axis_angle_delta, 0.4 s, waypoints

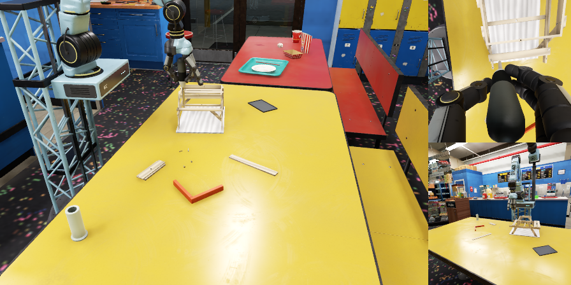R 485 36 266, 2 4 -100, 100 -7 2, 25, tips 0 -22 175, 30 17 178, 0 26 178, -30 95 177. Base. Camera 826 -1326 729, -12 86 -49, 99 14 -1

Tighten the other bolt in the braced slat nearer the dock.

position: -2.8 0.0 -1.0; rotation: -1.00 -0.04 -0.02 2.5; gripper: 1.0; thumb: 0.0 2.4 -1.0; index: 0.0 -2.0 -0.9; middle: 0.0 -2.1 -0.7; ring: 0.0 0.0 0.0
base: 0.0 0.0 0.0
